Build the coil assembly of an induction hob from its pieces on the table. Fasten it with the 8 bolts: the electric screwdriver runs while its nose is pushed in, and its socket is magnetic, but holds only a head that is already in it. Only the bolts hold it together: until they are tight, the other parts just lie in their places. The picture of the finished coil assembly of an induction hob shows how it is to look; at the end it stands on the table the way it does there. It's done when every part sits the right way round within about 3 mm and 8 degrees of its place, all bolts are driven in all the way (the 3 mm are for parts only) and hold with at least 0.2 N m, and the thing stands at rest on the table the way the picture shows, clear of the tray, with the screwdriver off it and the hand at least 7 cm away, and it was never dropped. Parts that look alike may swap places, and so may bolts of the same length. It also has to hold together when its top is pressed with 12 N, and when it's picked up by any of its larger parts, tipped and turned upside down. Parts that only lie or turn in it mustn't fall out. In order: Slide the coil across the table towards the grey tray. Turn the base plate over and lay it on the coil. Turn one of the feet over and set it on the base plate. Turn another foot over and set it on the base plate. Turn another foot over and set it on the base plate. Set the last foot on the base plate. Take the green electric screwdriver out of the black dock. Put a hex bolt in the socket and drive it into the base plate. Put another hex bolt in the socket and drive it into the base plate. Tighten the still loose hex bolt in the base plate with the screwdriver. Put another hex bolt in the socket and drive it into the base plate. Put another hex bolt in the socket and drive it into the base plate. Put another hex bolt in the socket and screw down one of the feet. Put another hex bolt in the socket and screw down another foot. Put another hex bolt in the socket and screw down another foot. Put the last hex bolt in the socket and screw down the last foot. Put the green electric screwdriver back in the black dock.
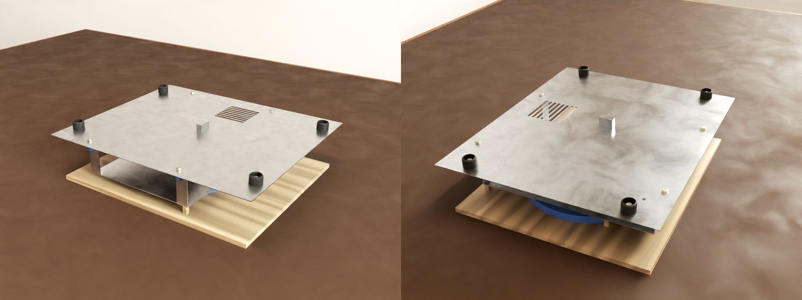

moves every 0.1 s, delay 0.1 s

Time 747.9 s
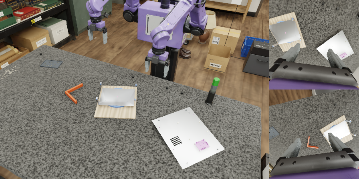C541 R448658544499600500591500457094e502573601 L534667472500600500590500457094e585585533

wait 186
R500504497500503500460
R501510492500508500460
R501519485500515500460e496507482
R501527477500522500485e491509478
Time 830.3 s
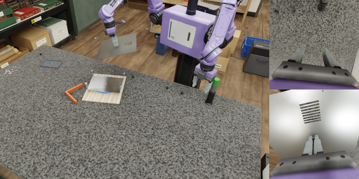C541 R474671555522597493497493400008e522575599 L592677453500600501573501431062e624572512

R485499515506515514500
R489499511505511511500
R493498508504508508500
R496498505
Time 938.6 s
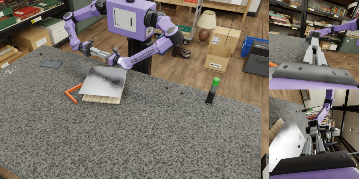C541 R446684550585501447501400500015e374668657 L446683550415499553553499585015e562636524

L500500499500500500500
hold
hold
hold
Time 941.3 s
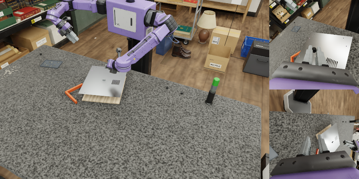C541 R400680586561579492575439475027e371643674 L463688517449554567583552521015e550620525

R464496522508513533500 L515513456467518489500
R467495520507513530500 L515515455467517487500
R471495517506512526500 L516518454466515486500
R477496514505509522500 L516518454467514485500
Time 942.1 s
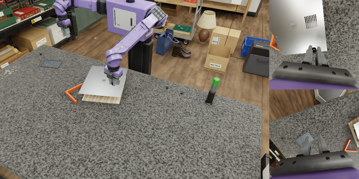C541 R379677599499600500585500447027e372640681 L474698485493599514588512453015e534611530

R500500500 L503513490492504497500
L502511496
L501508499
L500507500
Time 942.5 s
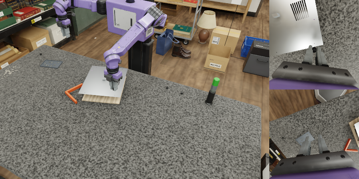C541 R379677599499600500585501447027e372640680 L475702479500600501585501447015e531611531

L500506500
L500505500
L500505500
L500505500
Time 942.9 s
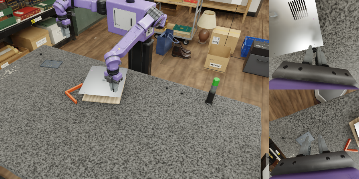C541 R379677599499600500585501447027e372640680 L475705479500600501585501447015e530612530

L500504500
hold
hold
hold
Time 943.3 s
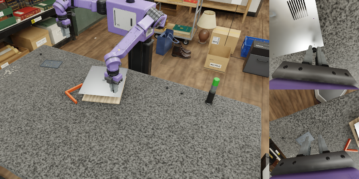C541 R379677599499600500585501447027e372640680 L475706479499600501585501447015e530612530

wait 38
L501502501
L501504501
L501506501e501503497
L501507501
L501507502
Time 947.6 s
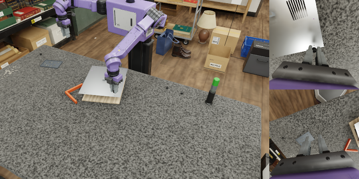C541 R379677599499600500585501447027e372640680 L475707480499600501585501447015e530613530

L501507502
L501507501
L501507501
L500507501
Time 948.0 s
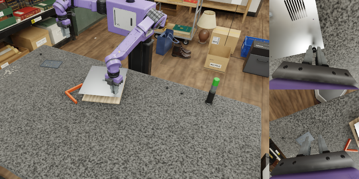C541 R379677599499600500585501447027e372639680 L476710480499600501585501447015e530614529

L500506501
L500505501
L500503500
L499502500
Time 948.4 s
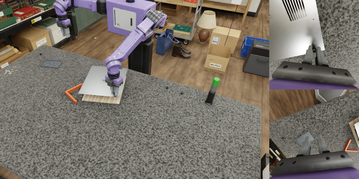C541 R379677599499600500585501447027e372639680 L476712480500600501585501447015e530615529

L499501500
L500501500
L500501500
hold
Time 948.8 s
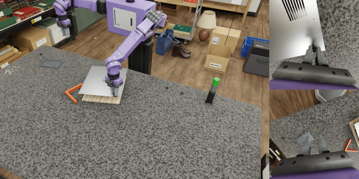C541 R379677599499600500585501447027e372639680 L476713480499600501585501447015e529615529

L500501500
hold
L500501500
hold
L500501500
L500501500
hold
